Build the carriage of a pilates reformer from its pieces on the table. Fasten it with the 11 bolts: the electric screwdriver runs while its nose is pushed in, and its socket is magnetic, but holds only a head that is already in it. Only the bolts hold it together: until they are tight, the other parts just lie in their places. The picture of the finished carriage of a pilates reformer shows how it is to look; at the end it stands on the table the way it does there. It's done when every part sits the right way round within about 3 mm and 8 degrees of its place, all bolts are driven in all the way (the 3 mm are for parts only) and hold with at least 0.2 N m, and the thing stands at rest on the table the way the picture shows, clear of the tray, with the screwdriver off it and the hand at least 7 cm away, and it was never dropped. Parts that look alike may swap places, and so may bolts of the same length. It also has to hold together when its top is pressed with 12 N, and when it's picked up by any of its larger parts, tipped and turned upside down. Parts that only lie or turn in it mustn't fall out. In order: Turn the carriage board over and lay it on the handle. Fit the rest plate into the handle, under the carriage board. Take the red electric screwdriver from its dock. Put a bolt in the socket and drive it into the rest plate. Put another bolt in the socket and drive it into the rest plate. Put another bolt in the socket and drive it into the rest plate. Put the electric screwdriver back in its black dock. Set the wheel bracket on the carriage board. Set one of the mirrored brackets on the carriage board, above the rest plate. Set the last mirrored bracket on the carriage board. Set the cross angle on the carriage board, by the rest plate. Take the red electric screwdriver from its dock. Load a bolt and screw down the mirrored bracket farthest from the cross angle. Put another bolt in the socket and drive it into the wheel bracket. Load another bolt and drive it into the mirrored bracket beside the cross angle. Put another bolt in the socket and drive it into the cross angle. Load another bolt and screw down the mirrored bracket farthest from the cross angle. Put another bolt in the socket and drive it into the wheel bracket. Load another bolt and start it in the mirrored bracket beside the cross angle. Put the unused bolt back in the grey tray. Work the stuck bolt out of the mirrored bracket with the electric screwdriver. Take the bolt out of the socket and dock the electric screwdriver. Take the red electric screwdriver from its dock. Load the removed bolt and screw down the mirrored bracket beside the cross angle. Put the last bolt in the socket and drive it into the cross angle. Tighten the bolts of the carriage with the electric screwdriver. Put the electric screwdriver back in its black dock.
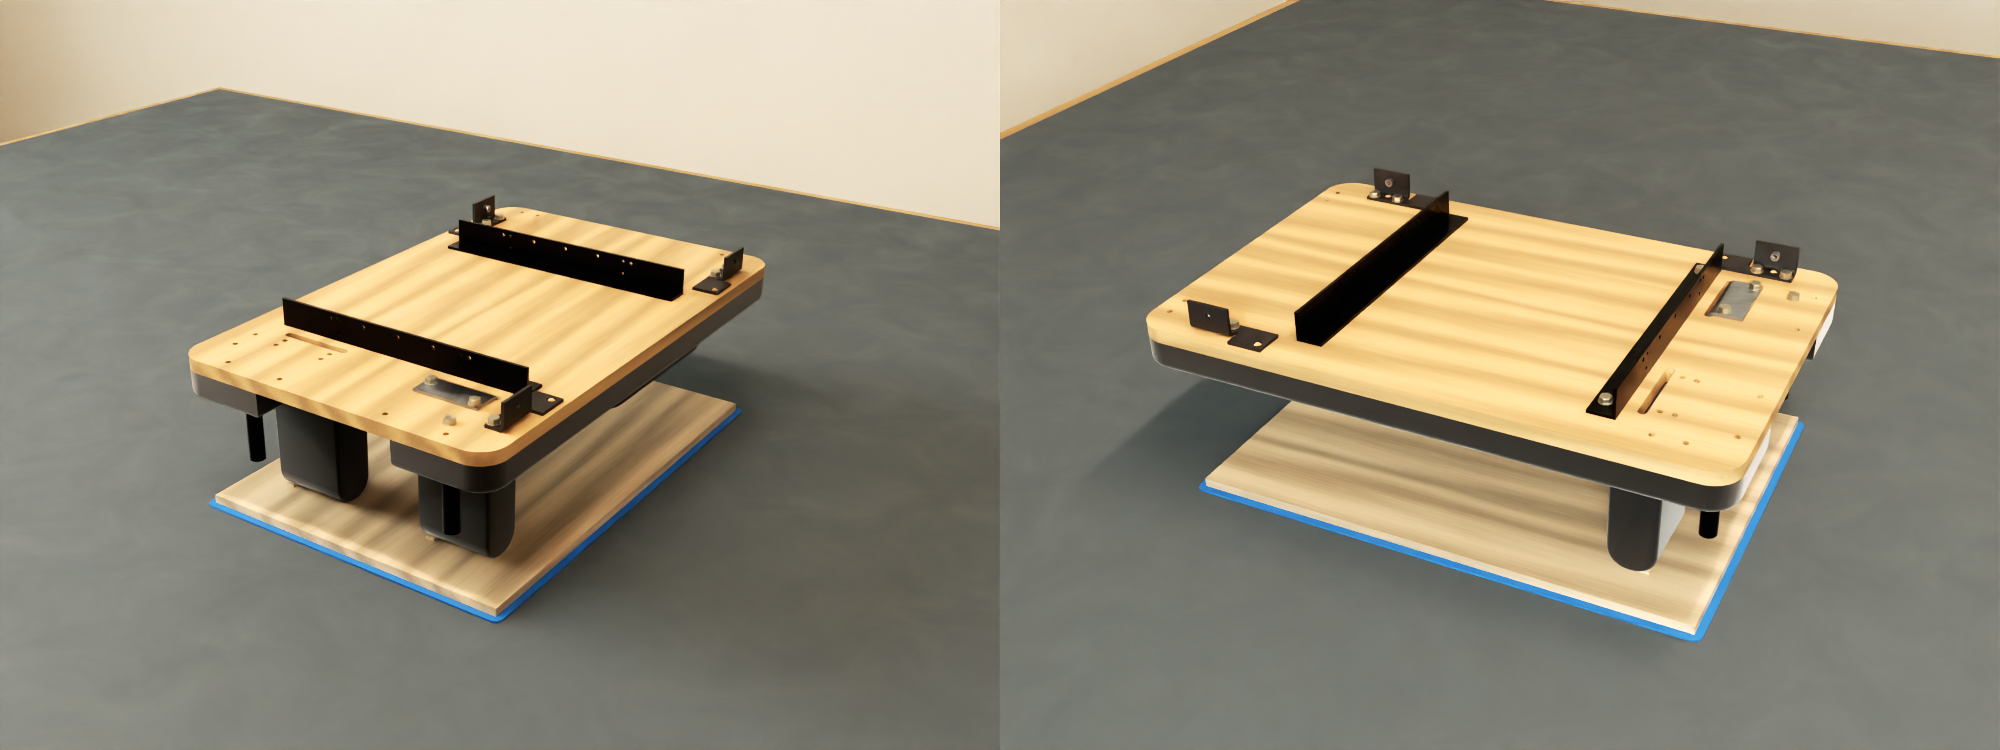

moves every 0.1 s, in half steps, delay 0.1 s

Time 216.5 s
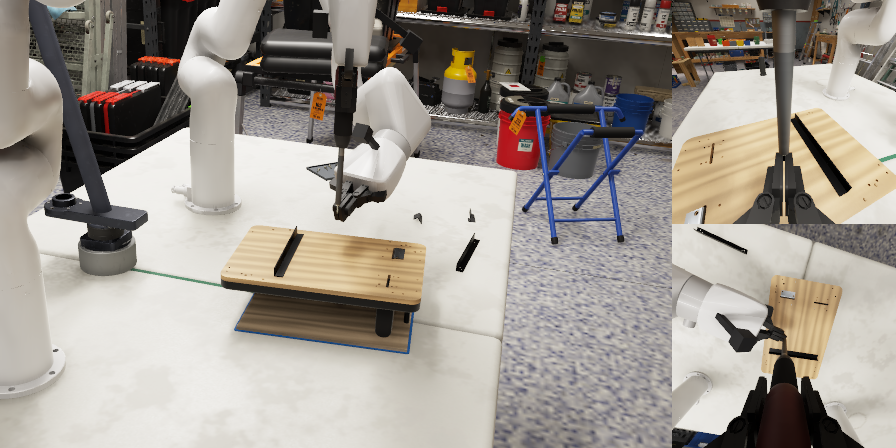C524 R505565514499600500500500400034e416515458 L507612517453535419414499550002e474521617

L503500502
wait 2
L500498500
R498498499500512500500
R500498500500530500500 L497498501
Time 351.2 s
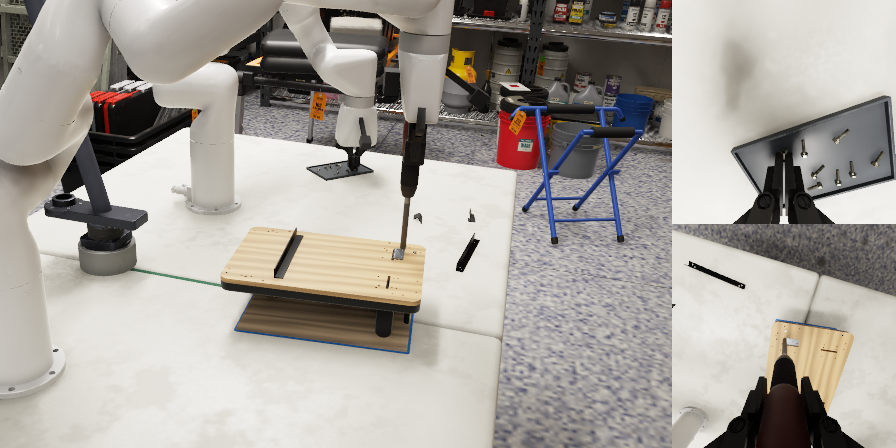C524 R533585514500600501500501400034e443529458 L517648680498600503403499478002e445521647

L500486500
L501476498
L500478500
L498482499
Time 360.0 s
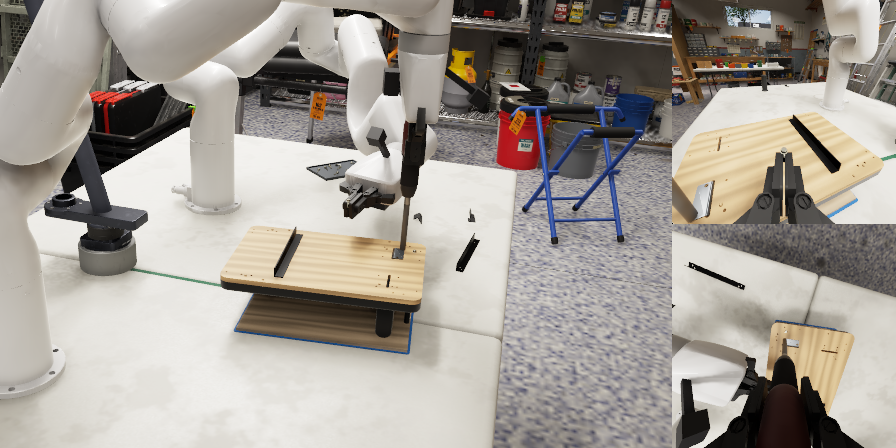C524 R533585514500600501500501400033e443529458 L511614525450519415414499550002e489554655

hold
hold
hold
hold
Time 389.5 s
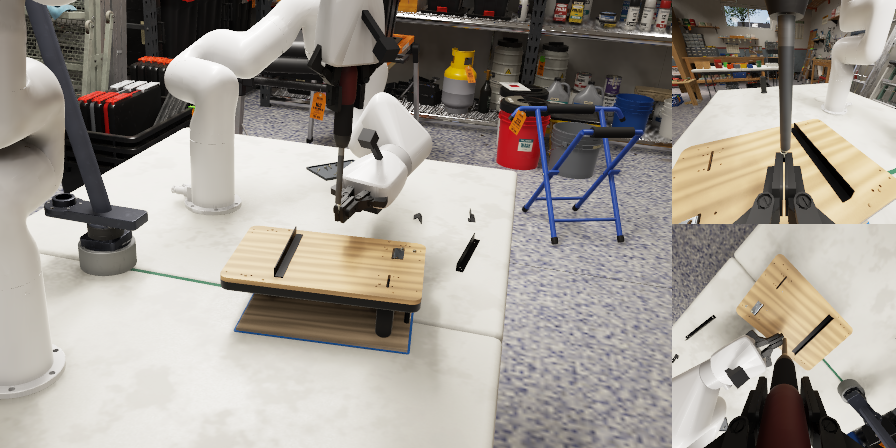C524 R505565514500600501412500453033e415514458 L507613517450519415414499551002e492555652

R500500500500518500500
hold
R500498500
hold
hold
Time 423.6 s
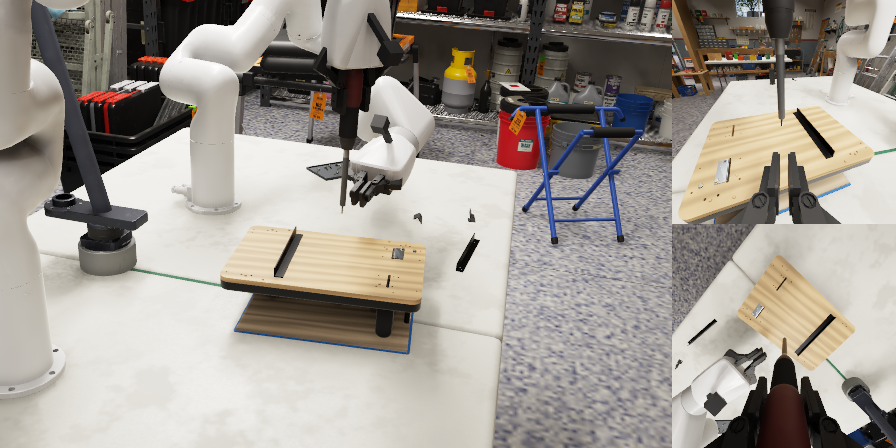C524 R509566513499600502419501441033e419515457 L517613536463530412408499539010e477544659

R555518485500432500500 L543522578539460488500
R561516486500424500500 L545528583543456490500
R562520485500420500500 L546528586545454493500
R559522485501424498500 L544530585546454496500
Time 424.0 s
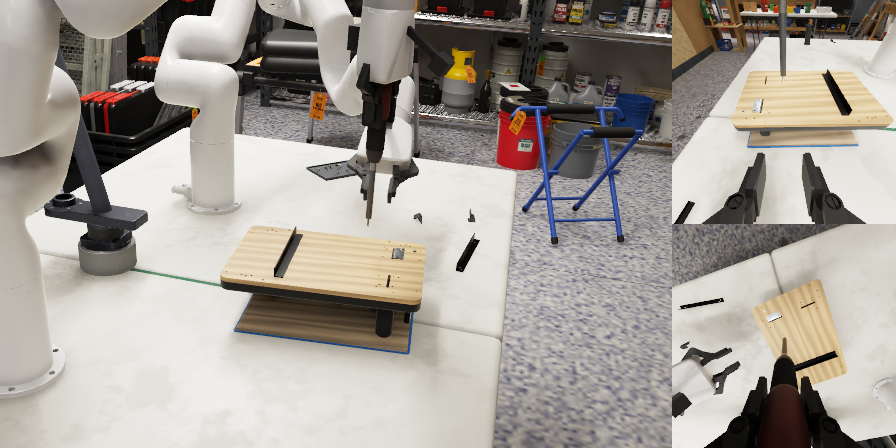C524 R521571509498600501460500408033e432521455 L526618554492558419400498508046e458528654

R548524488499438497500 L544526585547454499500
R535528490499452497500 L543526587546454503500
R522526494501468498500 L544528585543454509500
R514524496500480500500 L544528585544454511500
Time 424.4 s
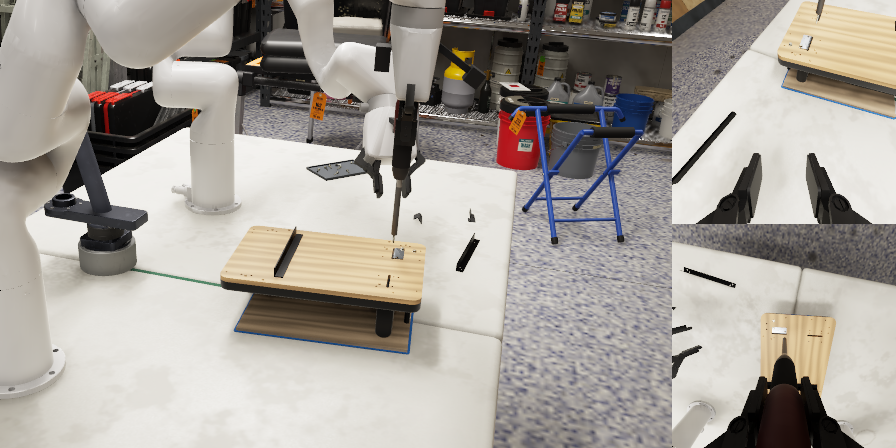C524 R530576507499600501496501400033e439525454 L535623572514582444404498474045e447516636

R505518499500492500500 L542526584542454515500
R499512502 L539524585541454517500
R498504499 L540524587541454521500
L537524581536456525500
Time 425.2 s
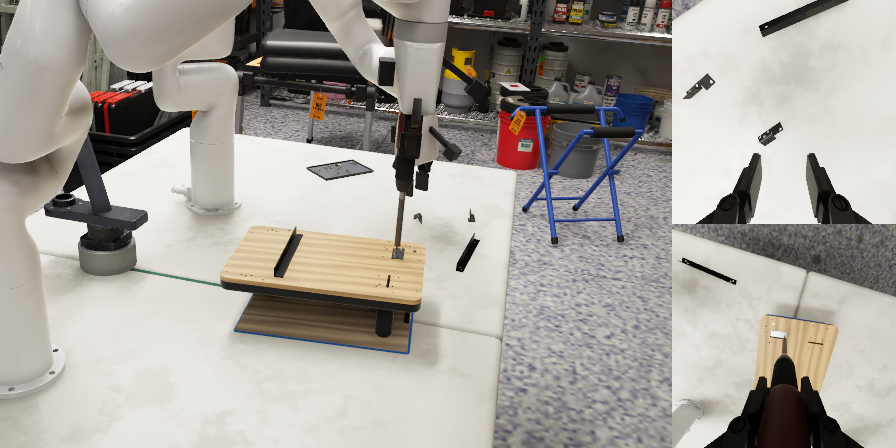C524 R530580507499600501500501400033e439525454 L548633604502600497435499424045e459516596

L508502514506492506500
L502500504
hold
hold
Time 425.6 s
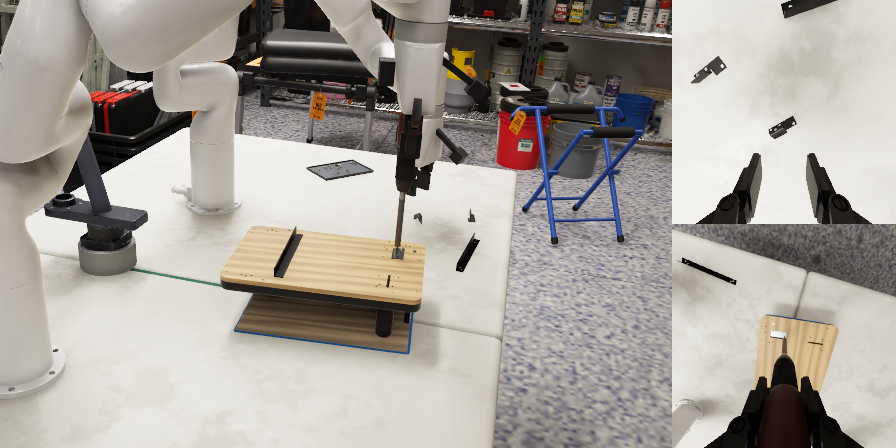C524 R530580507499600501500501400033e439525454 L549633606500600499438499421045e461517593

hold
hold
hold
hold
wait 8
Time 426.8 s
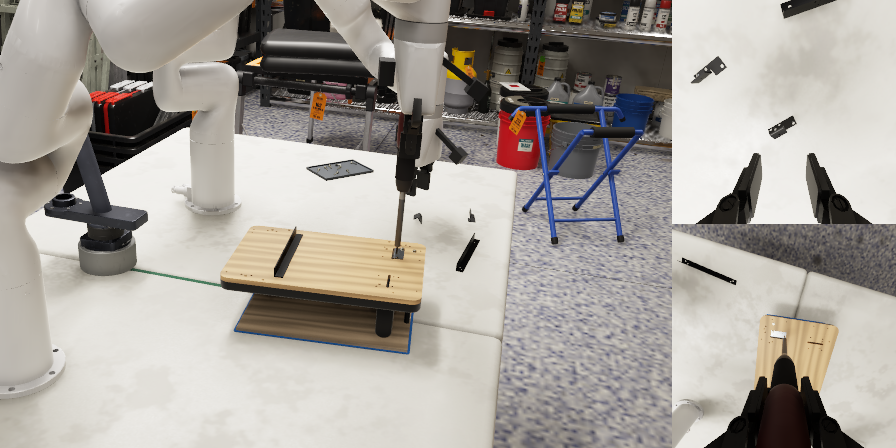C524 R530580507499600501500501400033e439525454 L549633606500600499438499421045e460517593

hold
hold
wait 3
R502500501
R502502501
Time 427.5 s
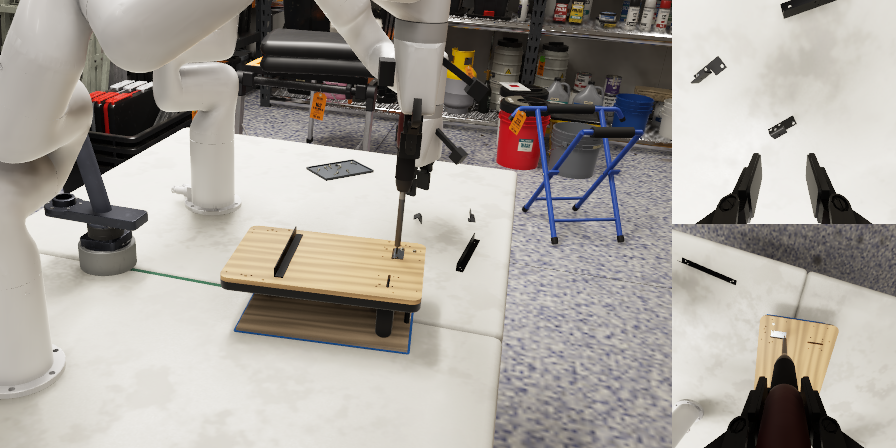C524 R530580507499600501500501400033e439525454 L549633606500600499438499421045e460517593

R502504501
R500504500
R500506500
R500508500
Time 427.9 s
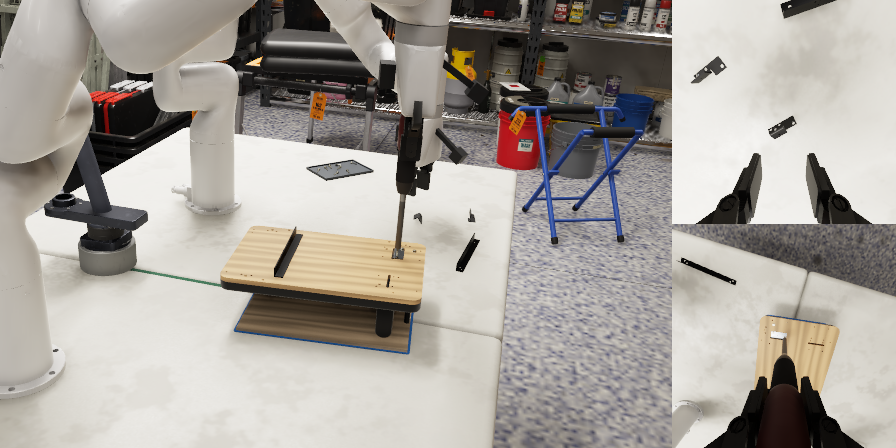C524 R530581507499600501500501400033e439526454 L549633606500600499438499421045e460517593

R500508500
R500510500
R500508500
R500506500
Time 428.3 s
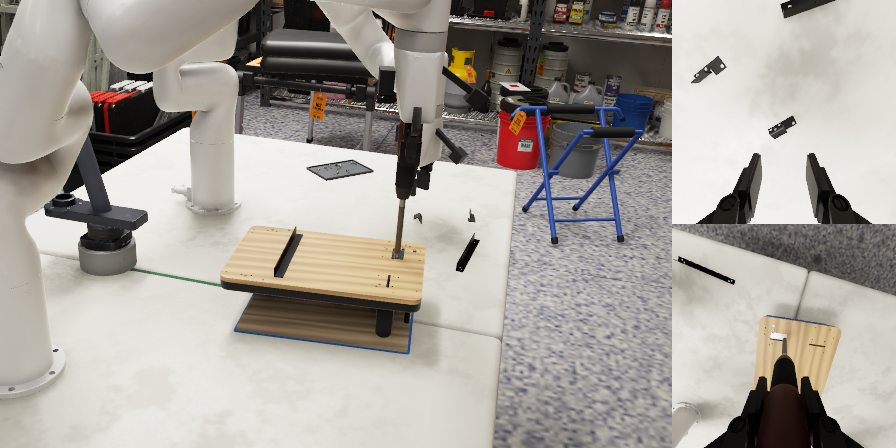C524 R530583507499600501500501400033e439525454 L549633606500600499438499421045e460517593

hold
R500498500
hold
hold
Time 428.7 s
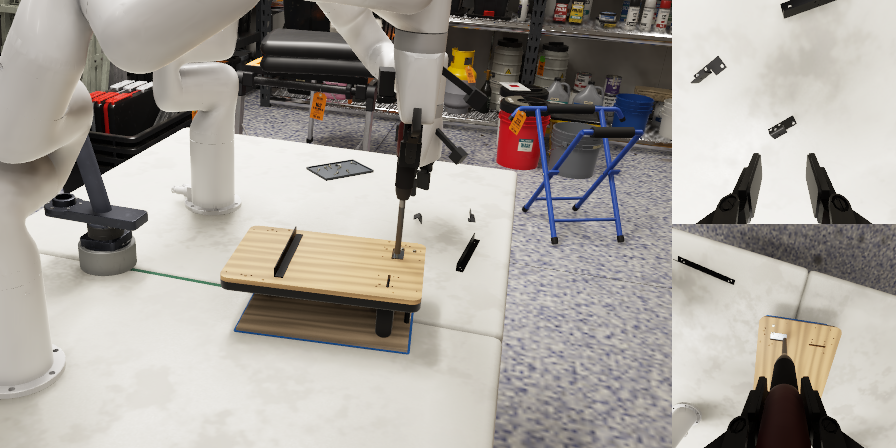C524 R530583507499600501500501400033e439526454 L549633606500600499438499421045e460517593

hold
hold
hold
hold
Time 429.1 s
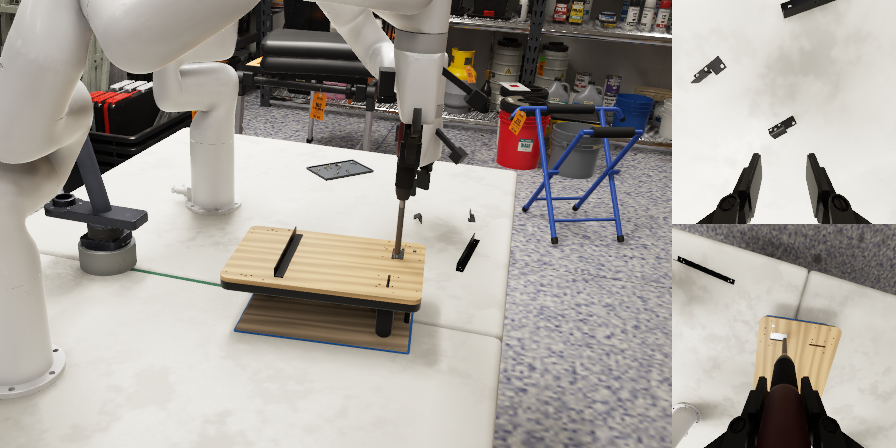C524 R530583507499600501500501400033e439526454 L549633606500600499438499421045e461517593

hold
hold
hold
hold
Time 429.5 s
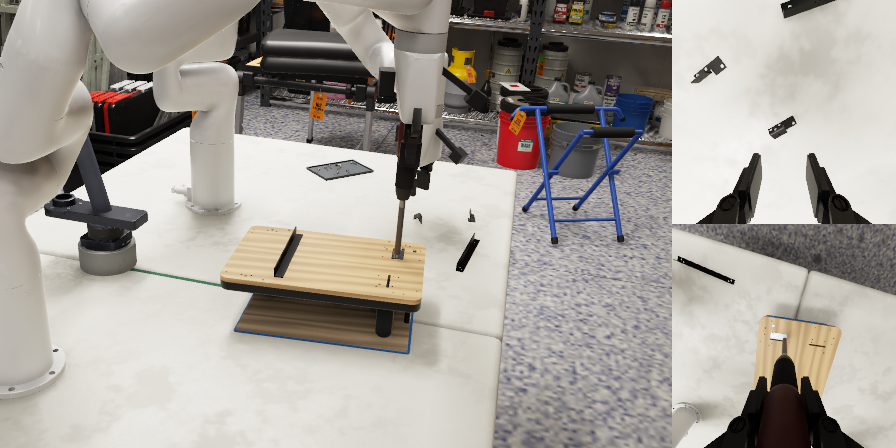C524 R530583507499600501500501400033e439526454 L549633606500600499438499421045e461517593

hold
hold
hold
hold
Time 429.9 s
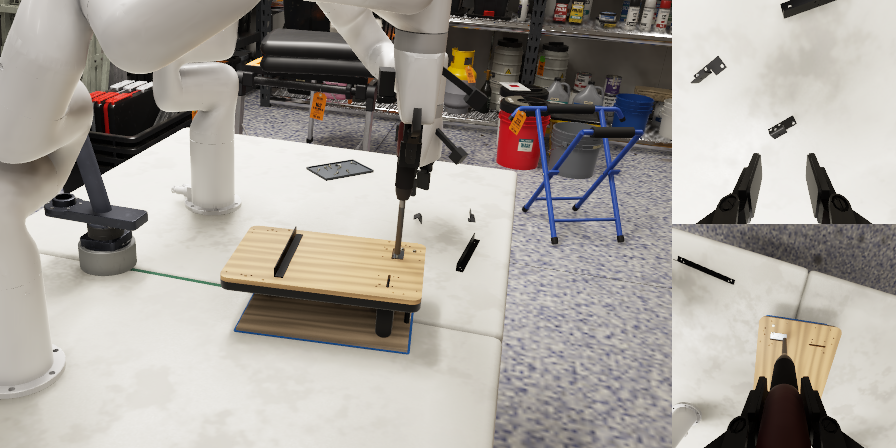C524 R530583507499600501500501400033e439526454 L549633606500600499438499421045e461517593

hold
hold
hold
hold
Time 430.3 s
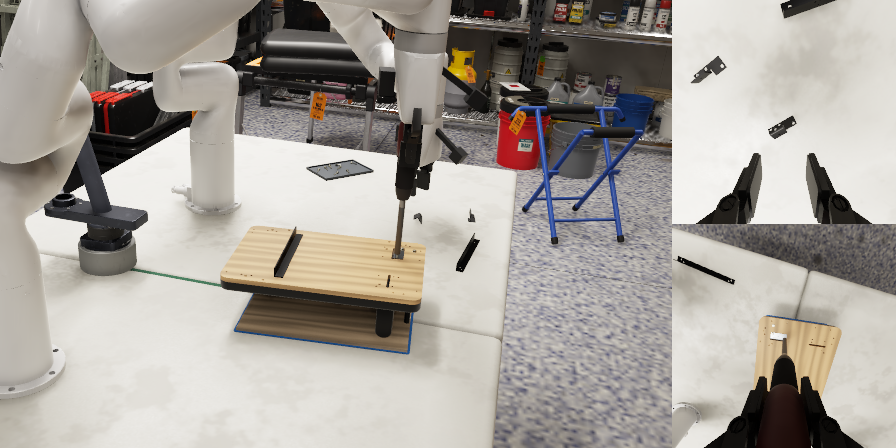C524 R530583507499600501500501400033e439526454 L549633606500600499438499421045e461517593

hold
hold
hold
R501502498
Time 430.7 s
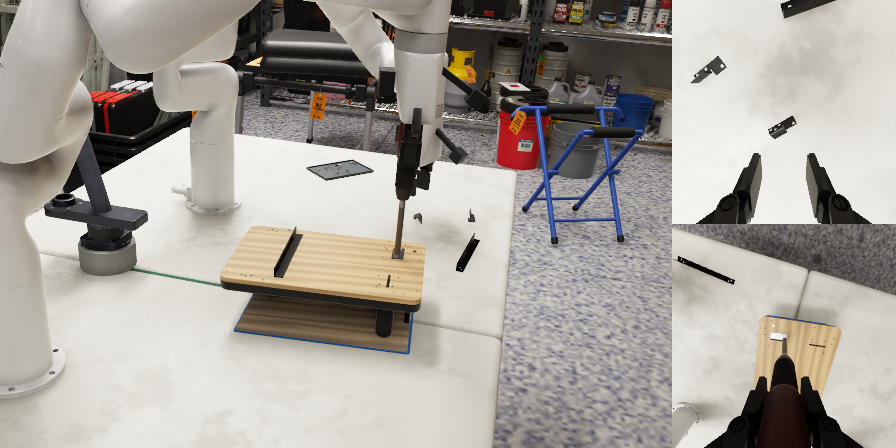C524 R530583507499600501500501400033e439526454 L549633606500600499438499421045e461517593

R501504498
R499506497
R499508497
R500510500
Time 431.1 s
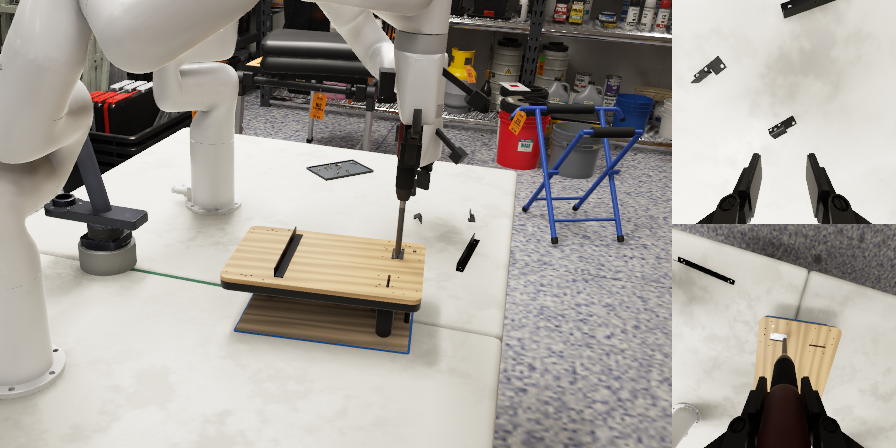C524 R531583507499600501500501400033e439525453 L549633606500600499438499421045e461517593

R500512500
R501512498
R501512498
R500508500
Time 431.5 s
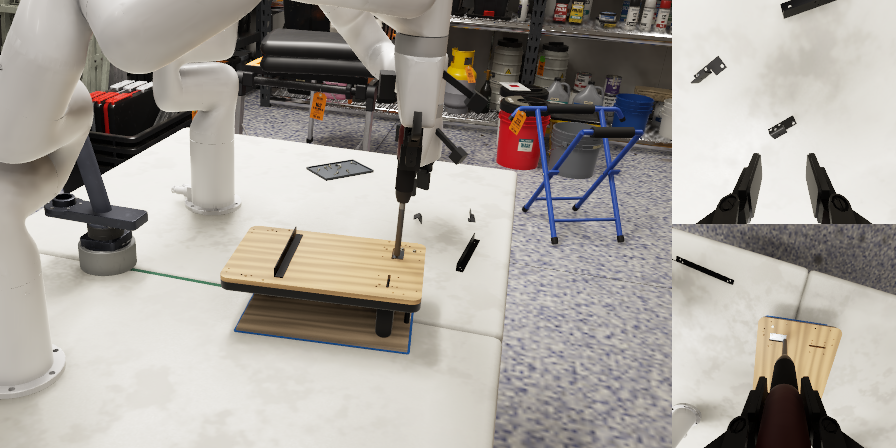C524 R531584506499600501500501400033e439526453 L549633606500600499438499421045e460517593

R497510501
hold
R498512499
hold
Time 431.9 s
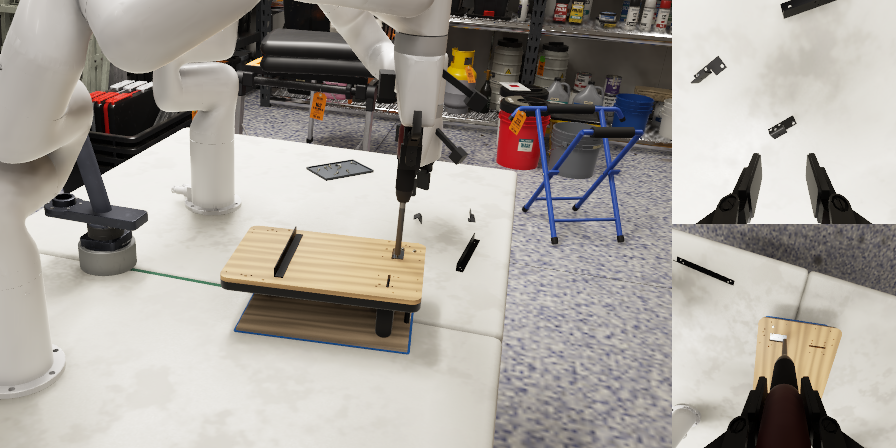C524 R531584507499600501500501400033e439525453 L549633606500600499438499421045e461517593

hold
hold
hold
hold
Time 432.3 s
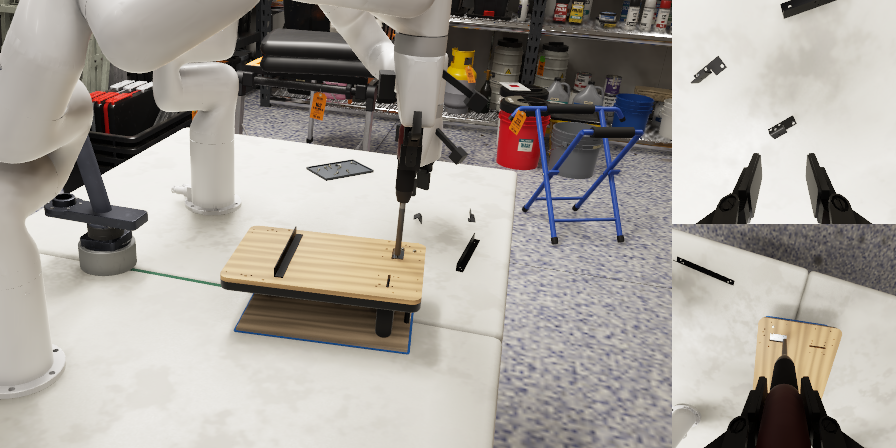C524 R531584507499600501500501400033e439525453 L549633606500600499438499421045e461517593

hold
hold
hold
R498512499
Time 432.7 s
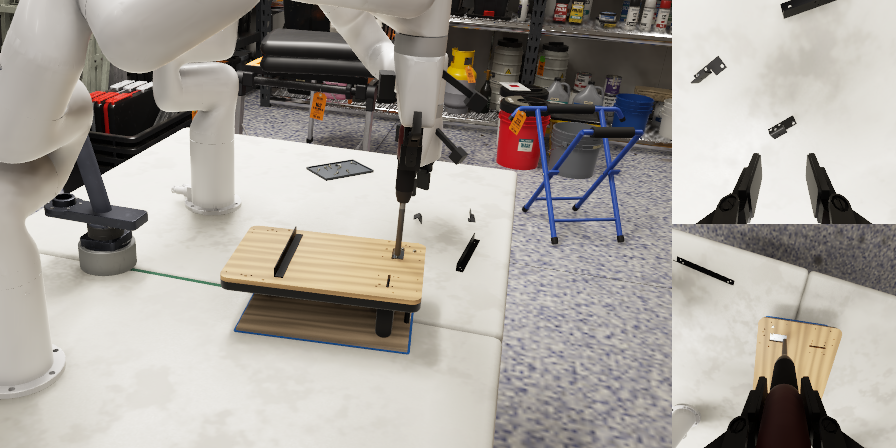C524 R531584507499600501500501400033e439525453 L549633606500600499438499421045e461517593

R498514499
hold
R498514499
hold
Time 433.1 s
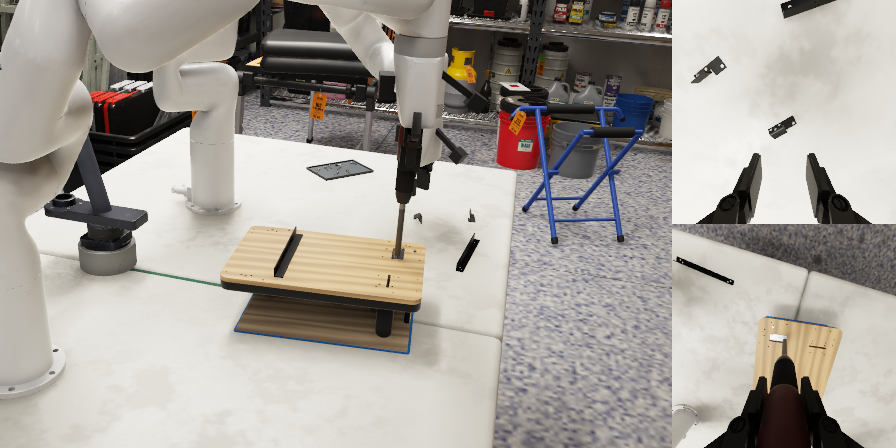C524 R531585507499600501500501400033e439525453 L549633606500600499438499421045e461517593

hold
hold
R501514498
hold
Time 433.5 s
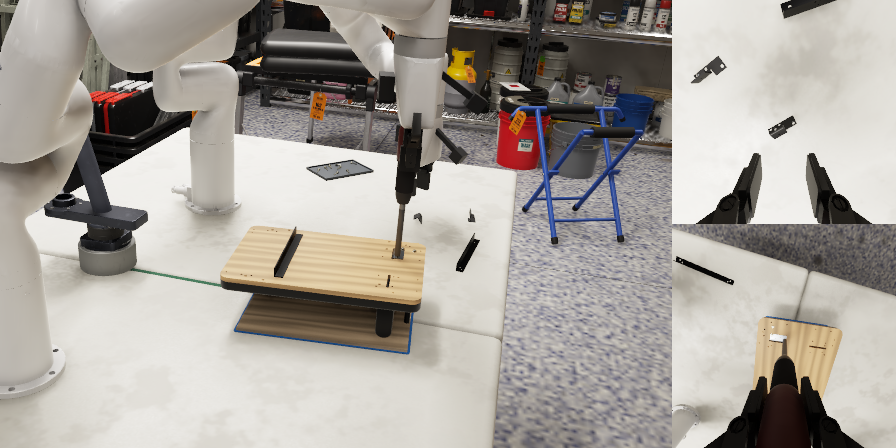C524 R531585507499600501500501400033e439525453 L549633606500600499438499421045e461517593

R498512499
hold
R498512499
R498514499
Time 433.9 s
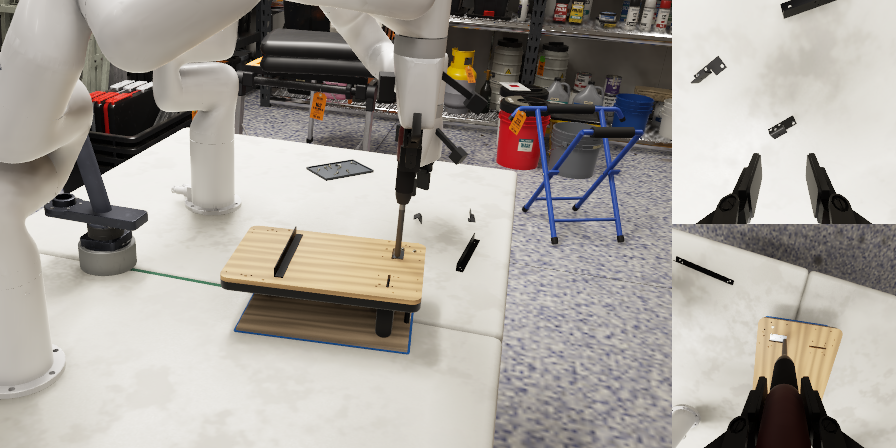C524 R531585507499600501500501400033e439525453 L549633606500600499438499421045e461517593

hold
hold
hold
hold
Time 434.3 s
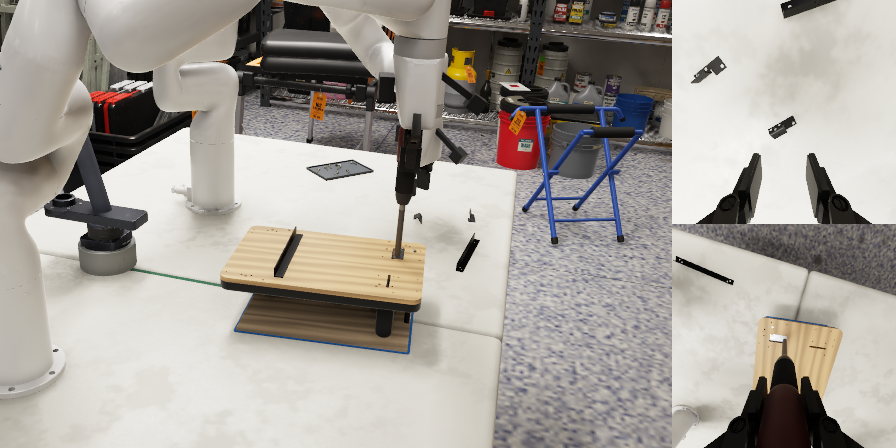C524 R531585507499600501500501400033e439525453 L549633606500600499438499421045e461517593

hold
R500514500
hold
R498514499
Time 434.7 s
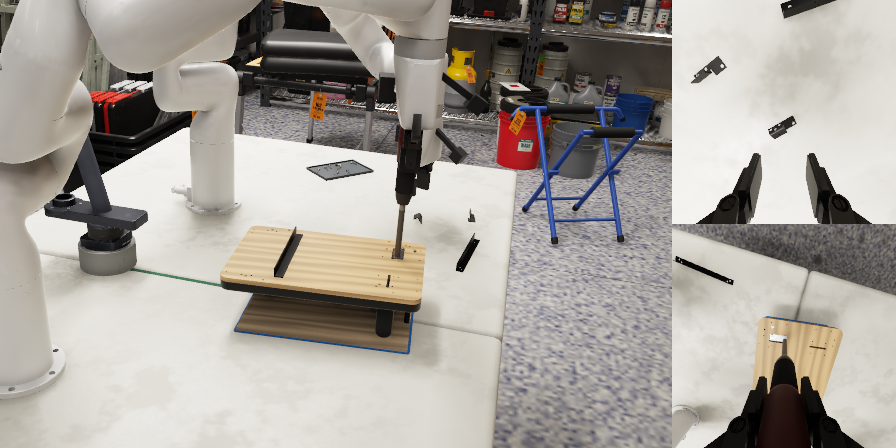C524 R531585507499600501500501400033e439526453 L549633606500600499438499421045e460517593

hold
hold
hold
hold
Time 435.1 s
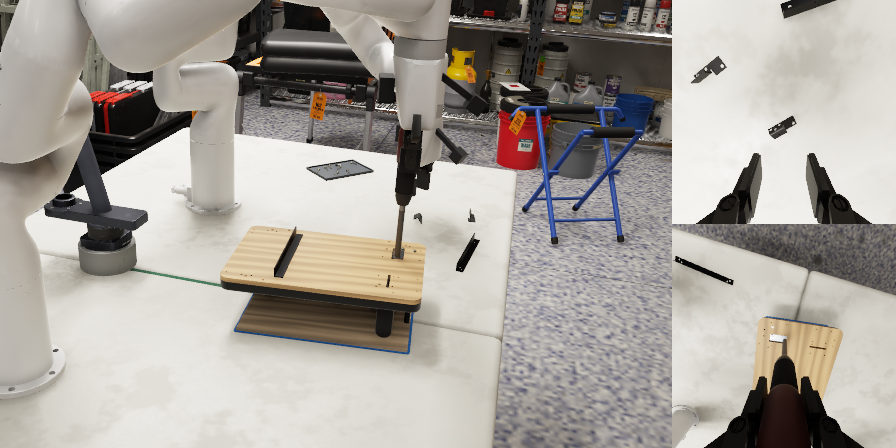C524 R531585507499600501500501400033e439525453 L549633606500600499438499421045e461517593

hold
hold
R500514500
hold
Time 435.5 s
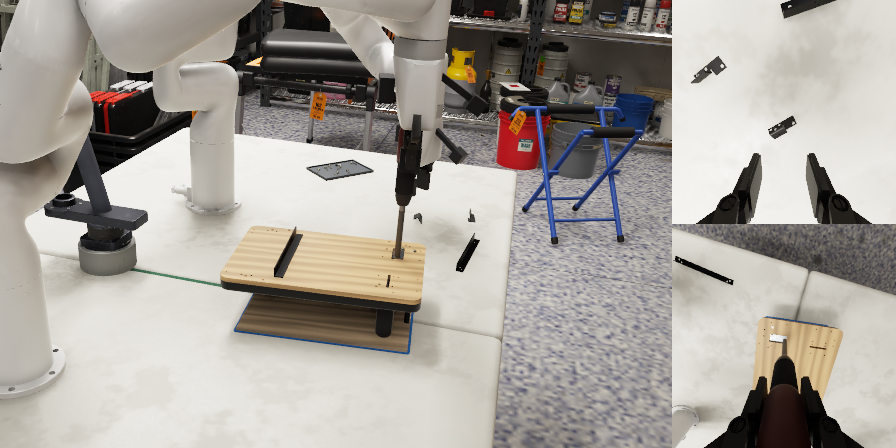C524 R531586507499600501500501400033e439525453 L549633606500600499438499421045e460517593

hold
hold
hold
R498508499
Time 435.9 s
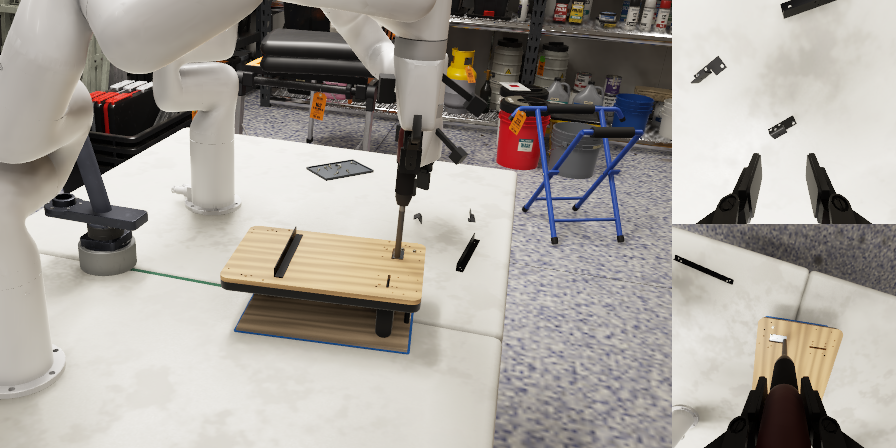C524 R531586507499600501500501400033e439526453 L549633606500600499438499421045e461517593

R498502499
R498498499
R499498497
hold
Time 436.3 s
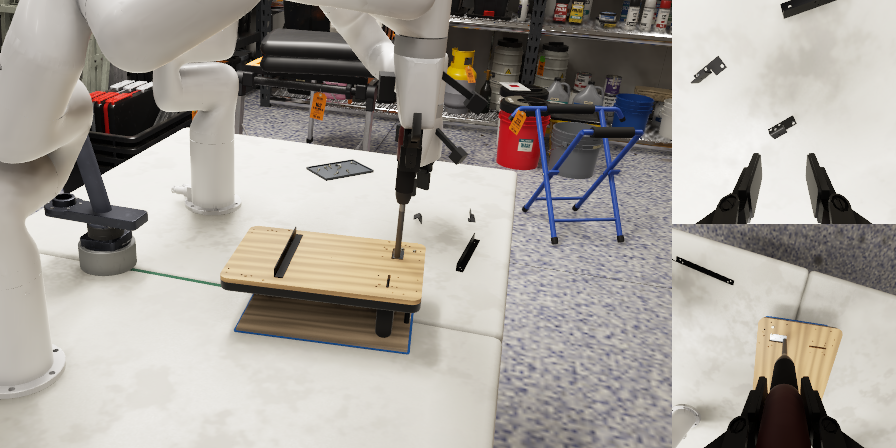C524 R531585507499600501500501400033e439525453 L549633606500600499438499421045e461517593

R499498497
R498498499499500502500
hold
hold
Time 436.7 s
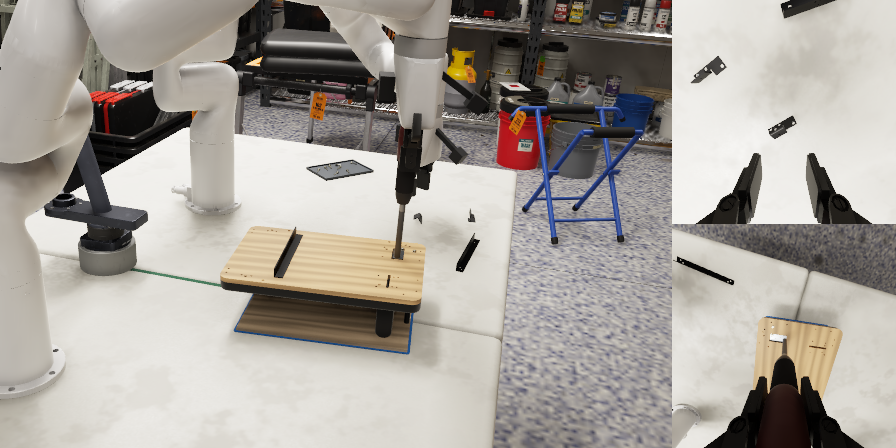C524 R531585506499600501500501400033e439525453 L549633606500600499438499421045e461517593

hold
hold
hold
hold
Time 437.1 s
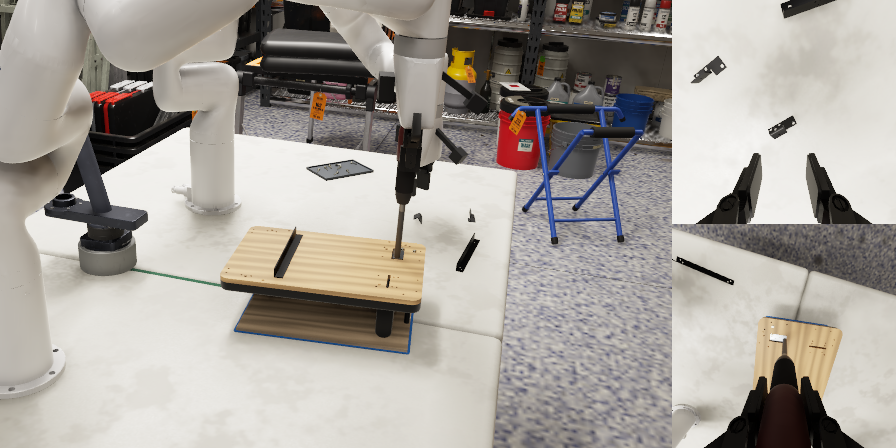C524 R531585506499600501500501400033e439525453 L549633606500600499438499421045e461517593

hold
R500496500
hold
hold
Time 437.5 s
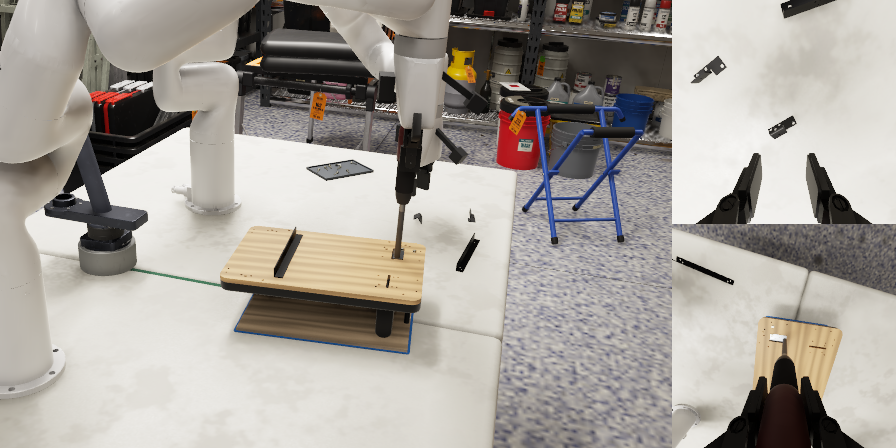C524 R531585506499600501500501400033e439525453 L549633606500600499438499421045e461517593

hold
hold
hold
hold
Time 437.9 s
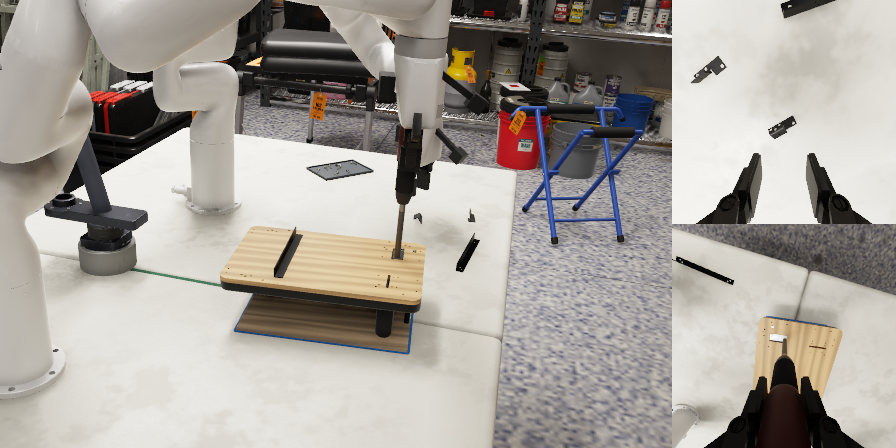C524 R531585506499600501500501400033e439525453 L549633606500600499438499421045e460517593

hold
hold
hold
hold
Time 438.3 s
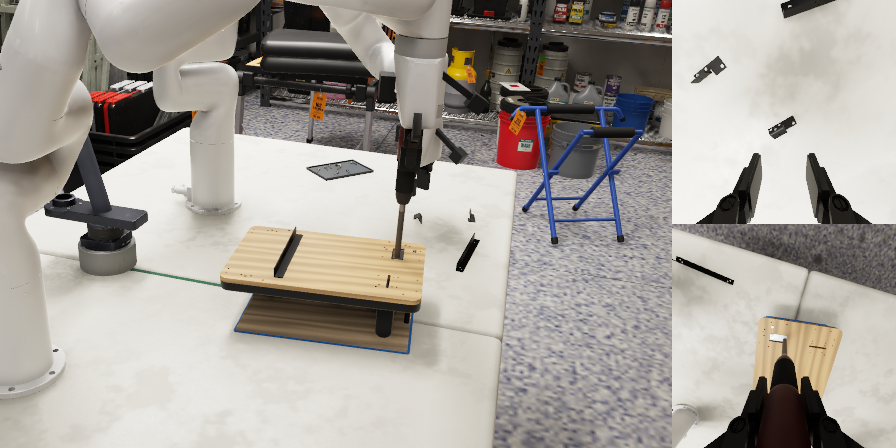C524 R531585506499600501500501400033e439525453 L549633606500600499438499421045e460517593

hold
hold
hold
hold
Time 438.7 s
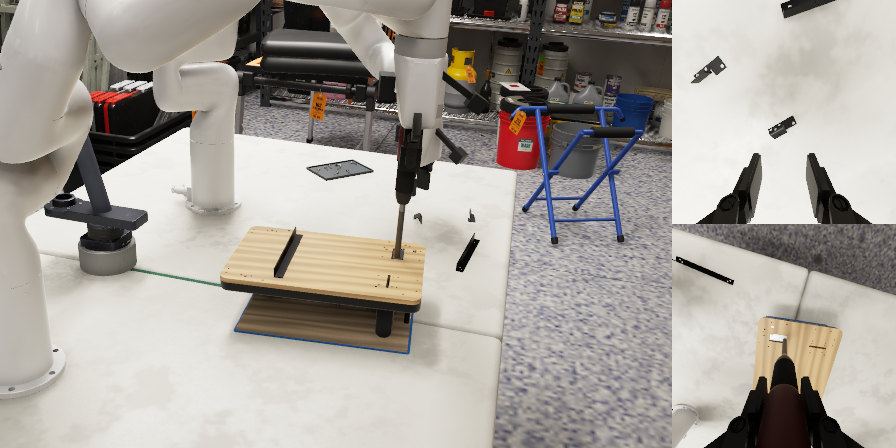C524 R531585506499600501500501400033e439525453 L549633606500600499438499421045e461517593

hold
hold
hold
hold
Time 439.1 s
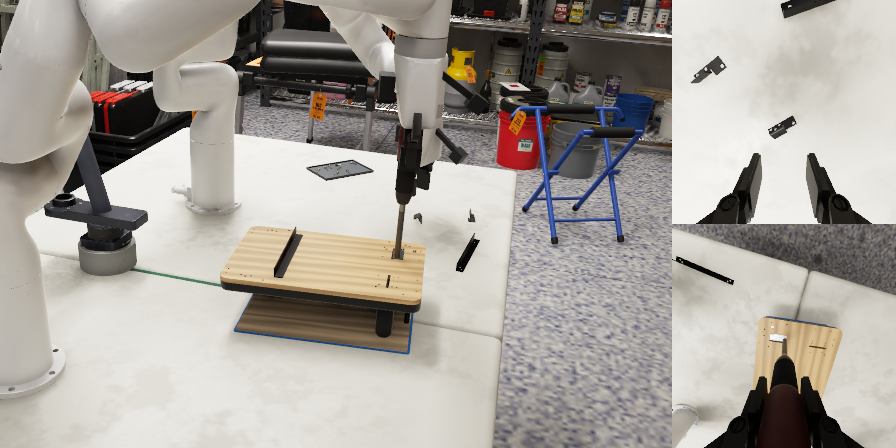C524 R531585506499600501500501400033e439525453 L549633606500600499438499421045e460517593

hold
hold
hold
hold
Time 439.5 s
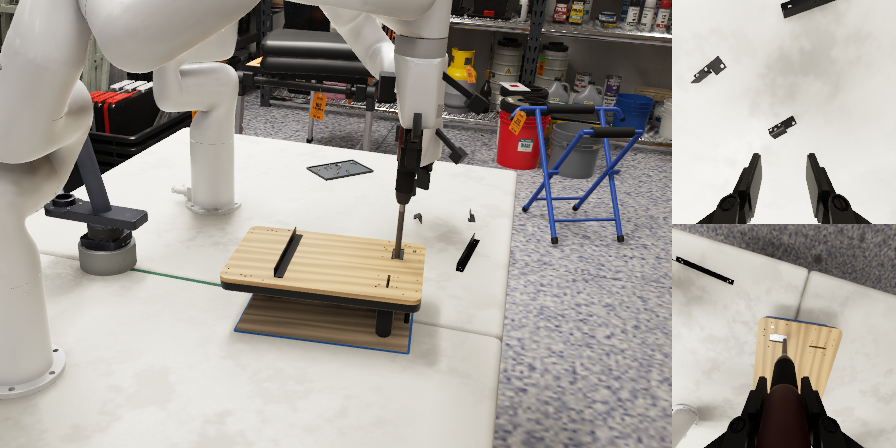C524 R531585506499600501500501400033e439525453 L549633606500600499438499421045e461517593

hold
hold
hold
hold
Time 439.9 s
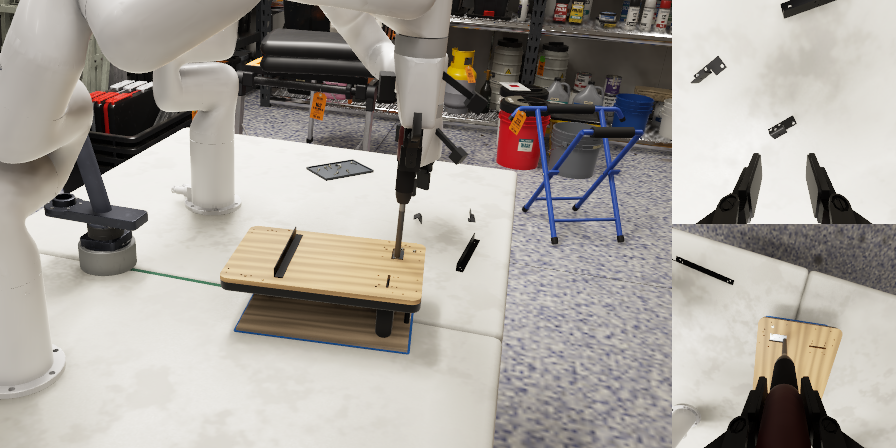C524 R531585506499600501500501400033e439525453 L549633606500600499438499421045e460517593

hold
R498498499
R500500500
R500502500
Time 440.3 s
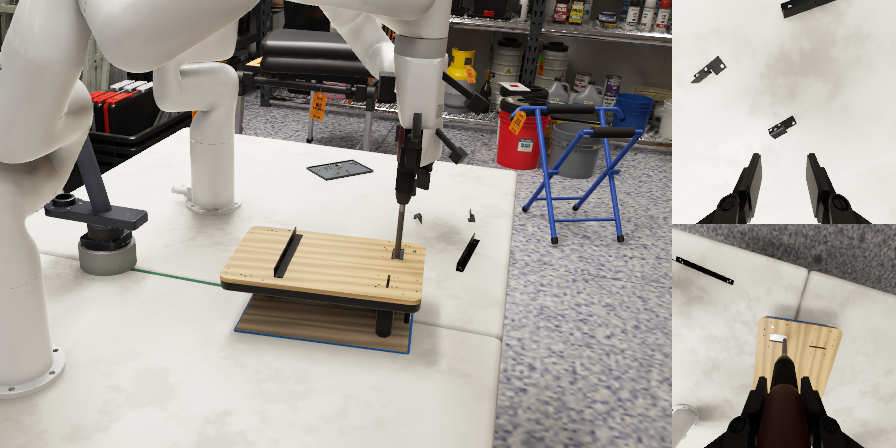C524 R531585506499600501500501400033e439525453 L549633606500600499438499421045e460517593

R500506500
R498510499
R500512500
R500514500
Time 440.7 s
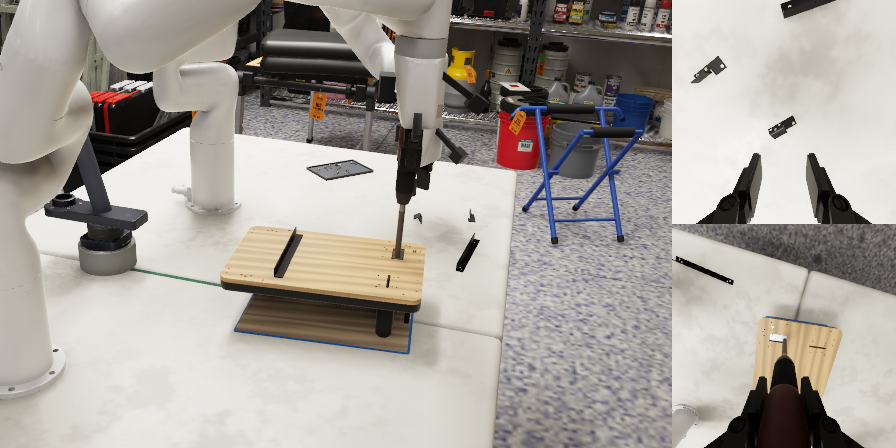C524 R531585507499600501500501400033e439526453 L549633606500600499438499421045e460517593

hold
R498512499
hold
R498512499
